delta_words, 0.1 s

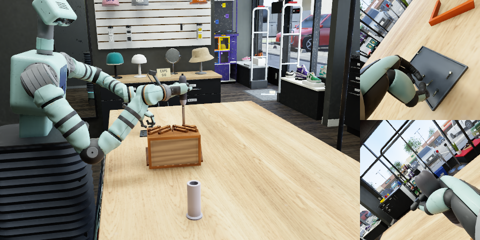R 19 244 1416, 32 0 95, 95 0 -32, 0, tips 11 47 97, 17 26 96, 5 35 64. L -182 521 1727, -1 100 -5, -99 0 15, 0, tips 15 -30 90, 16 -49 92, 5 -37 62. Base. Camera 543, -1 27 96, 100 3 0

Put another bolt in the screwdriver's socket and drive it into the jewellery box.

R down 4 away 3 tipaway 0t508513493i502493495m500500497 L down 1 away 2 tipaway 0 close 1t500499500i500500500m500500500 B500500500
